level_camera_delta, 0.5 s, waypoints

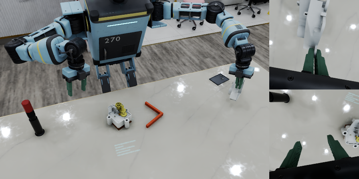R -263 646 717, -12 98 -17, 66 21 73, 61. L 576 764 885, 11 98 -16, 76 -19 -62, 4. Camera 910, 0 67 75, 100 0 0

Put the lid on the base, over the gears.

R625505573475438512500 L355481467522504530496
